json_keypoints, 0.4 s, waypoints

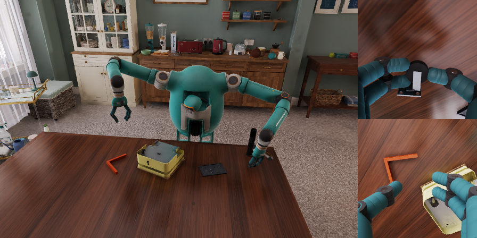R 331 -440 273, 0 0 -100, -64 77 0, 40, tips 0 -29 145, 12 28 146, -12 27 147. L 381 362 28, -12 -13 -99, 72 -70 0, 18, tips 0 20 129, 12 -17 130, -12 -15 130. Base. Camera 1553 15 922, -89 -8 -46, -9 100 1
{"right": {"points": [330.7, -440.2, 392.5, 349.7, -463.0, 272.5, 311.6, -417.2, 272.5], "thumb": [0.0, -29.2, 145.5], "index": [11.5, 27.6, 146.5], "middle": [-11.5, 27.5, 146.7]}, "left": {"points": [394.7, 376.9, 146.0, 394.6, 348.4, 27.8, 367.0, 375.3, 27.7], "thumb": [0.0, 19.7, 129.0], "index": [11.5, -16.8, 130.5], "middle": [-11.5, -14.9, 130.4]}, "base": [0.0, 0.0, 0.000]}

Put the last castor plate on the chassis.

{"right": {"points": [331.0, -440.2, 392.4, 349.9, -462.9, 272.4, 311.9, -417.2, 272.4], "thumb": [0.0, -28.8, 145.4], "index": [11.5, 27.7, 146.4], "middle": [-11.5, 28.3, 146.1]}, "left": {"points": [395.4, 376.7, 149.2, 389.8, 353.3, 31.0, 372.9, 369.8, 30.9], "thumb": [0.0, 12.6, 126.4], "index": [11.5, -8.9, 126.6], "middle": [-11.5, -9.3, 128.0]}, "base": [-0.1, -0.2, 0.000]}
